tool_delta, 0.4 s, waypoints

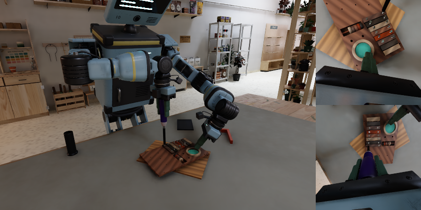R 15 277 728, 1 100 0, 66 -1 -75, 35. L 162 428 693, -53 85 6, 12 0 99, 0. Base. Camera 472, -1 31 95, 100 3 0

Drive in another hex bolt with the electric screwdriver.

R498502497500500500486 L495502508499499499501 B500500500
